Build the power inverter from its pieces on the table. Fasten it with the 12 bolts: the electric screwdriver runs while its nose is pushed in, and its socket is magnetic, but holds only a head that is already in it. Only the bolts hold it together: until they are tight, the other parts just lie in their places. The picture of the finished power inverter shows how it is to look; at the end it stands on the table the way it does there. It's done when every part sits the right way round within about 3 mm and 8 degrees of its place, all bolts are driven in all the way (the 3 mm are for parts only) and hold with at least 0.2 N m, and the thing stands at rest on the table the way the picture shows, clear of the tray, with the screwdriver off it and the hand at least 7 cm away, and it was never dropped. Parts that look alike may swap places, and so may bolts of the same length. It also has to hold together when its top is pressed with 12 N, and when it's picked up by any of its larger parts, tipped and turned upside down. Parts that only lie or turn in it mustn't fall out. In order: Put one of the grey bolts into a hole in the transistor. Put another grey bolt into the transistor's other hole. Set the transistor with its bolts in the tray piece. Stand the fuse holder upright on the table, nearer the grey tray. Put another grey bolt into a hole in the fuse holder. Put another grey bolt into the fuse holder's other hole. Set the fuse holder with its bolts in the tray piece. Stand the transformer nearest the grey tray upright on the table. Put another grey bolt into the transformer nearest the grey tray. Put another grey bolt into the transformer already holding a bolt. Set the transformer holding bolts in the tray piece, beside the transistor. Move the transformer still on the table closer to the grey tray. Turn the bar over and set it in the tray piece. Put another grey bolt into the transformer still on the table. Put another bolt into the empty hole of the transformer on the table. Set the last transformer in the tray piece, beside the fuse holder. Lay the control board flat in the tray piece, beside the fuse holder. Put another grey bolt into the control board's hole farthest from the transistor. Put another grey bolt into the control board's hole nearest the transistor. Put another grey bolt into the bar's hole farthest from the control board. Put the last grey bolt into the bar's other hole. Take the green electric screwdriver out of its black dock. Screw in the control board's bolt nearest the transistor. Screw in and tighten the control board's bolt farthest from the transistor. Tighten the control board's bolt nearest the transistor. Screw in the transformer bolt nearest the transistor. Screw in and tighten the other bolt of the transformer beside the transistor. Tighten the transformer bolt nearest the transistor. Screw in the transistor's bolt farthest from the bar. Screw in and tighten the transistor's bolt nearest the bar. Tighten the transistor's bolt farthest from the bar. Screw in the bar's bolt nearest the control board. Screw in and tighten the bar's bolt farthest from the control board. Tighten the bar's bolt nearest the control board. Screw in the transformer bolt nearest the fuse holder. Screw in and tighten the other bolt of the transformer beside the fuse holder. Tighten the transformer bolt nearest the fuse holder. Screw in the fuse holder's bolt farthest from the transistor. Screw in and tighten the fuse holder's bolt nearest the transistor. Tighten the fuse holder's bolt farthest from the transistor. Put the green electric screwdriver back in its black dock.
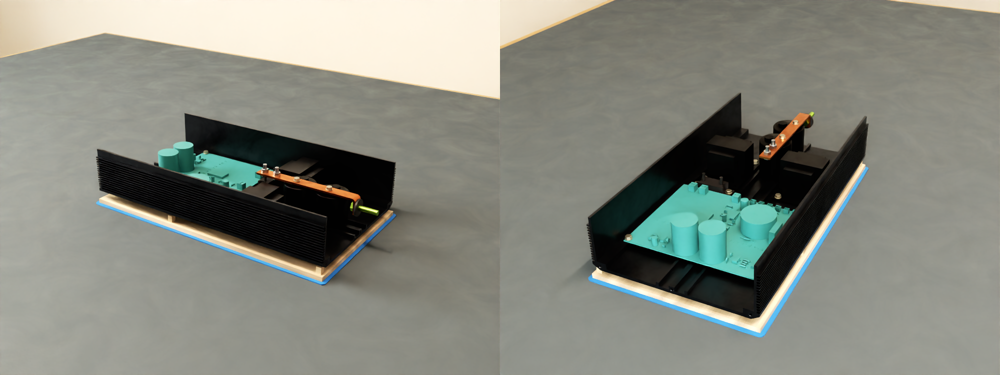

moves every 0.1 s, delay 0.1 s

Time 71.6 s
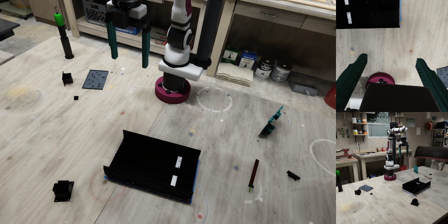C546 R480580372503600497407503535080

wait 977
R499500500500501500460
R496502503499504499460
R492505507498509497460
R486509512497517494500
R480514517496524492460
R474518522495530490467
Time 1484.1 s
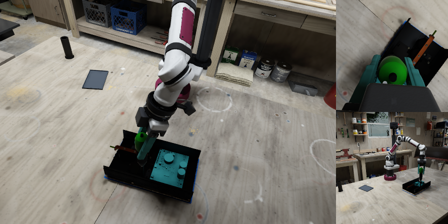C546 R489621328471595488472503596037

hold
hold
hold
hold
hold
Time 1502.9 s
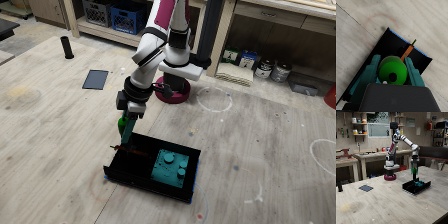C546 R478621340472595488472504596037

R503503499
R501504500
hold
R500504500
hold
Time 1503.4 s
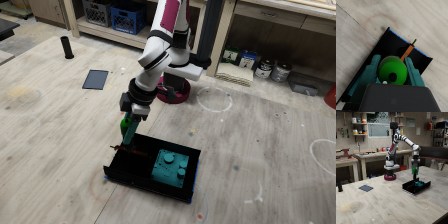C546 R478621340470595489472503596037

hold
hold
hold
hold
hold
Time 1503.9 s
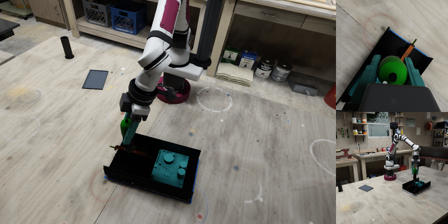C546 R478621340470595489472503596037

hold
hold
hold
hold
hold
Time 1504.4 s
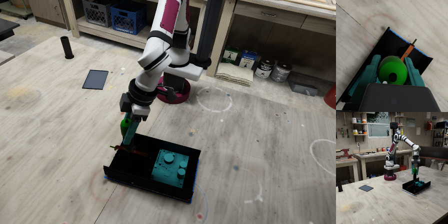C546 R478621340471595489472503596037

hold
hold
hold
hold
hold
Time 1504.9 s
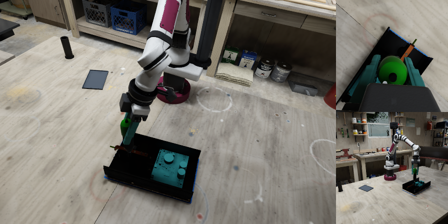C546 R478621340471595489472503596037

hold
hold
hold
hold
R500503500
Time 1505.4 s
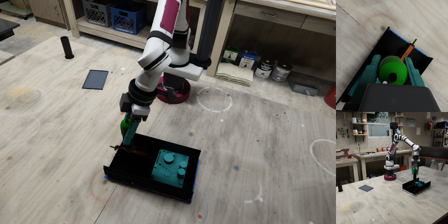C546 R478621340471595489472503596037

hold
R500503501
hold
R500503500
hold
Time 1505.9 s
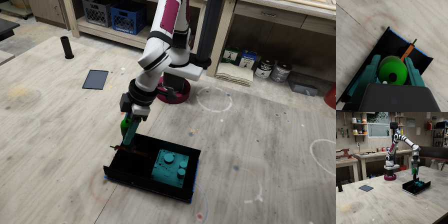C546 R478622340471595488472503596037

R500503500
hold
hold
hold
hold
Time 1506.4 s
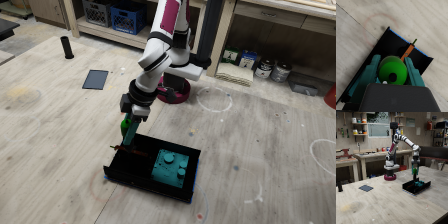C546 R478622340471595489472503596037

hold
R500503500
hold
hold
hold
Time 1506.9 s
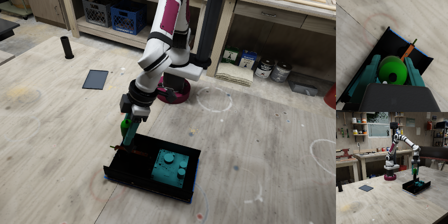C546 R478622340471595488471503596037

R500503501
hold
hold
R500503500
hold
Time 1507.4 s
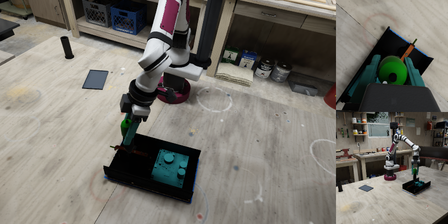C546 R478622340471595488472503596037

hold
hold
hold
hold
hold
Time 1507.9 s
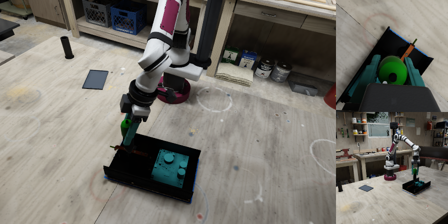C546 R478622340470595488472503596037

hold
hold
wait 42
R500502500
R500501500
R500497500
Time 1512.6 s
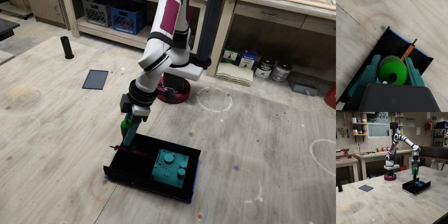C546 R478622340470595489472503596037

R500492500
R500483500
R500471500
R501463499
R503459497
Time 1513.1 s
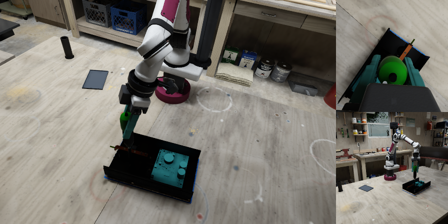C546 R479611340471595488472503596037

R509465491
R516475485
R521495481
R523513479
R519527482
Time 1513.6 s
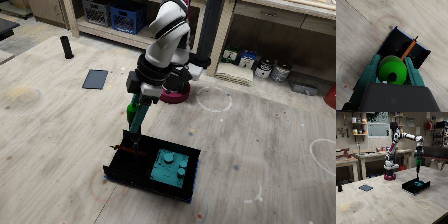C546 R487603332471595489472503596037

R513533487
R506531493
R500525497
R498517499
R498510501
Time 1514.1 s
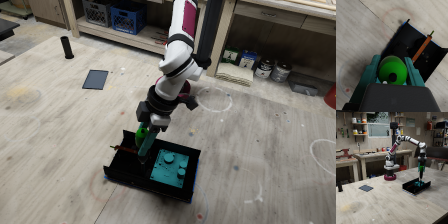C546 R490618328471595489472503596037

R499505501
R499502500
R500501500
hold
R500499500
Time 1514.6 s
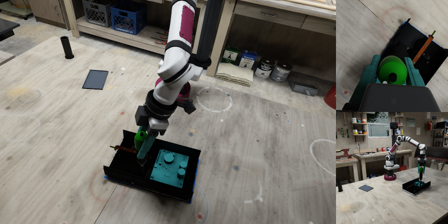C546 R489620328471595488472503596037

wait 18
R501500500
R501501500
R500502501
hold
R500501500
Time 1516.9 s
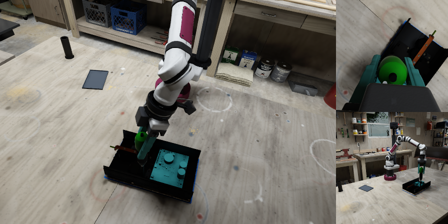C546 R489620328471595489472503596037

R500501500
R500501500
R500502500
hold
R500502500
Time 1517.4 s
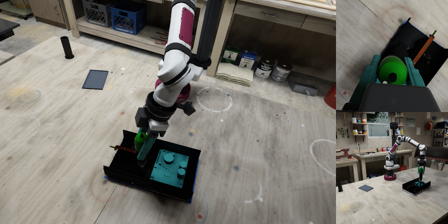C546 R489621328471595488472503596037

hold
R500502500
hold
hold
R500503500
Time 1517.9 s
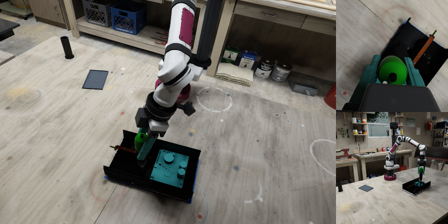C546 R489621328471595488472503596037

R500504500
R500504500
R500504500
hold
hold
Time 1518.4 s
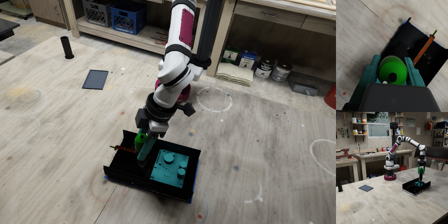C546 R489622328471595488472503596037

hold
hold
hold
hold
hold
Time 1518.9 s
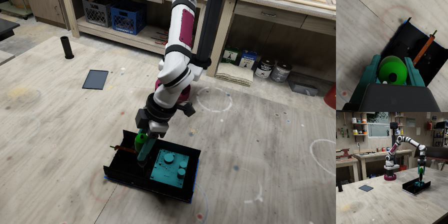C546 R489622328471595489472503596037

hold
hold
hold
hold
hold
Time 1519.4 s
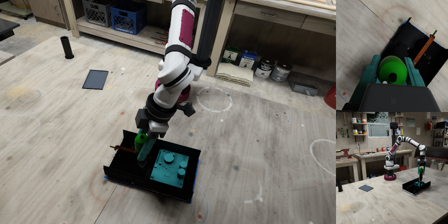C546 R489622328471595489472503596037

hold
hold
hold
hold
hold
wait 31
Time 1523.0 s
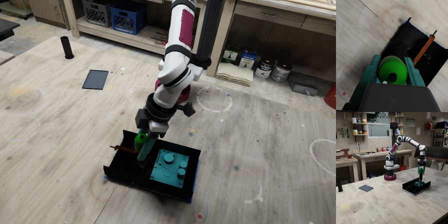C546 R489622328471595489472503596037

hold
hold
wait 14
R500502500
R500501500
R500498500
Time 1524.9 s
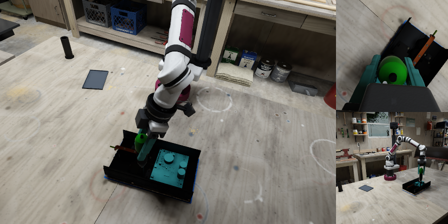C546 R489622328471595489472503596037

R501494500
R503488500
R508479500
R515475499
R523474498
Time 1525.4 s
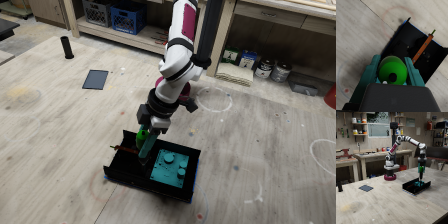C546 R492616328471595488472503596037

R528477498
R530482499
R525490499
R517496500
R509499500
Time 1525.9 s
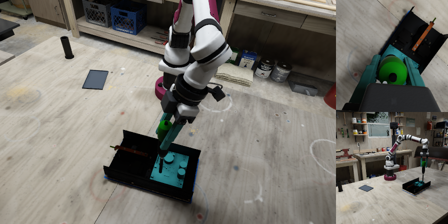C546 R505607327471595488472503596037

R504499500
hold
hold
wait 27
R497500500
R491502500
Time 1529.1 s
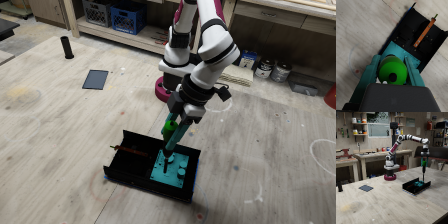C546 R507607327471595489472503596037

R483506500
R475509499
R471513499500500499500
R471516500500500497500
R478515500500500497500
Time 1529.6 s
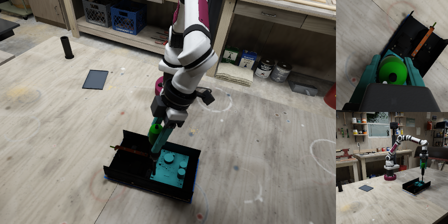C546 R495612327472595489472503596037

R486513500500500497500
R492511500500500497500
R496507500500500498500
R499504500
R500502500
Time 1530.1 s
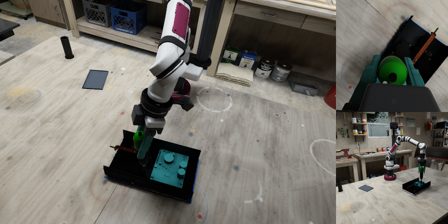C546 R489618327477597489473505596037

hold
hold
R501499500
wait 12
R500500500
R500501500
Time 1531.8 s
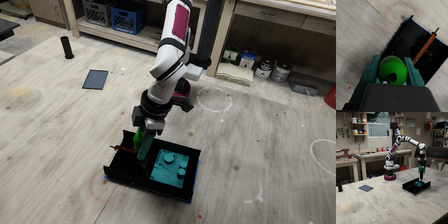C546 R489619327477597489473505596037

R501502500
hold
R501501501
R500502501
R500502500
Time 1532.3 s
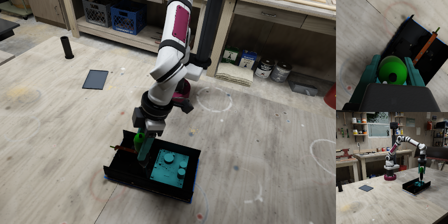C546 R490620327477597488473505596037

R500503500
hold
R500504500
R502504500
R504503500500500501500
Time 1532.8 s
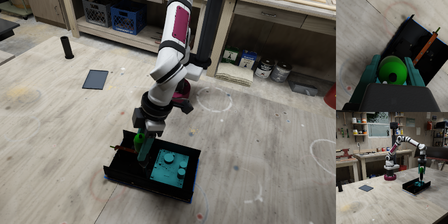C546 R490621327477597488472505596037

R505502500500500503500
R504502501501500503500
R505501500500500502500
R505501500500500502500
R504502500500500502500
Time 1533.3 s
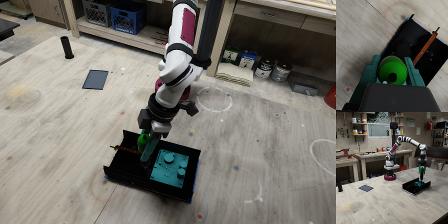C546 R492621327472595489472503596037

R502503500
R500504500
hold
R500504500
hold
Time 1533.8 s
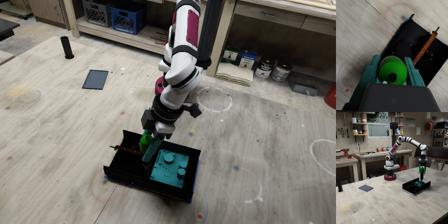C546 R493621327470595489472503596037

hold
hold
hold
hold
hold
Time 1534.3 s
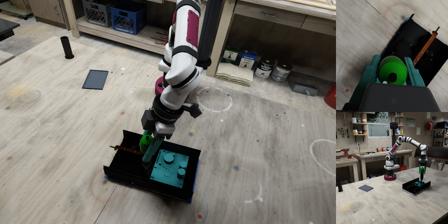C546 R493621327470595489472503596037

hold
hold
hold
hold
hold
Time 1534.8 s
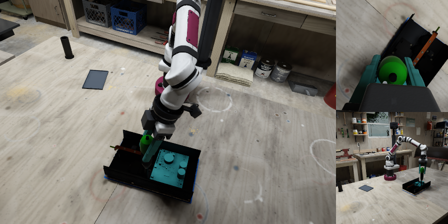C546 R493621327470595489472503596037

hold
hold
hold
hold
hold
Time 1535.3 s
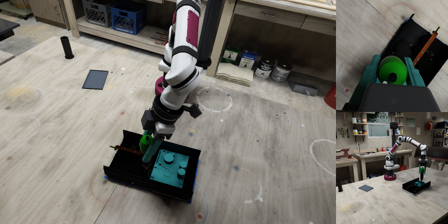C546 R493621327470595489472503596037

hold
hold
hold
hold
hold
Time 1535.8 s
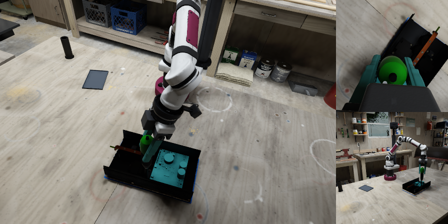C546 R493621327470595489472503596037

hold
hold
hold
hold
hold
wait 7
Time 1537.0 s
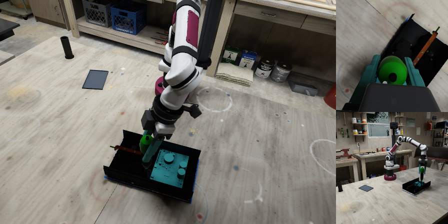C546 R493621327470595489472503596037

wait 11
R500500501
R500499501
R500499500
R500499500
hold
hold
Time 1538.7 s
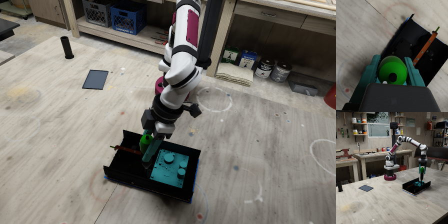C546 R493621327471595488472503596037

hold
hold
hold
hold
hold
hold
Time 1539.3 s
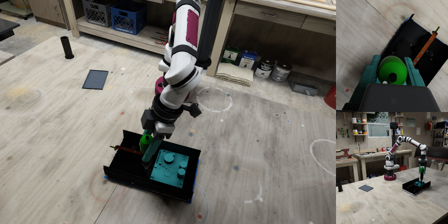C546 R493621327471595488472503596037

hold
hold
hold
hold
hold
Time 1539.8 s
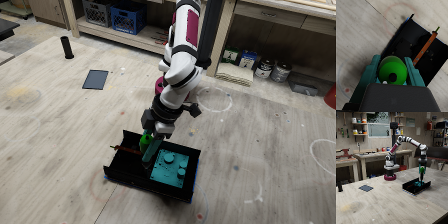C546 R493621327471595488472503596037

hold
hold
hold
hold
hold
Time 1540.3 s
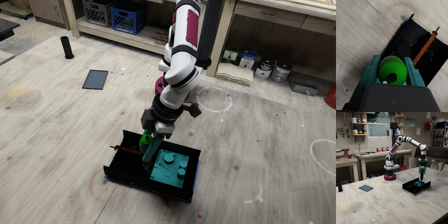C546 R493621327471595488472503596037

hold
hold
hold
R500498500
R500497500
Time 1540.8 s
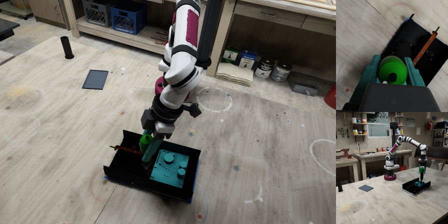C546 R493621327471595489472503596037

R500495500
R501492500
R502488501
R505483503
R511479506
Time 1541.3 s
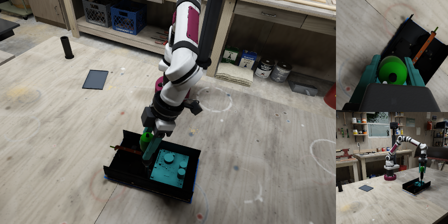C546 R493617327471595489472503596037

R518479511
R524480514
R528484516
R526489515
R520494512
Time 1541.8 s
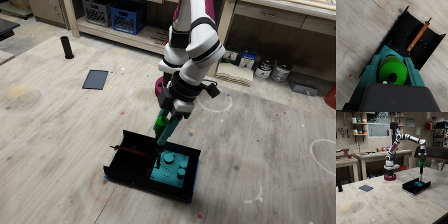C546 R505608334470595488472503596037

R512497507
R505499503
hold
hold
hold
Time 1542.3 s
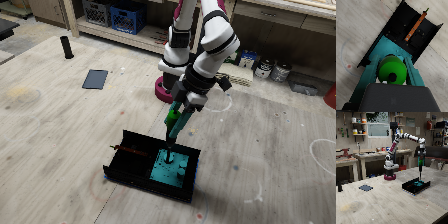C546 R509607336471595489472503596037

hold
hold
hold
hold
hold
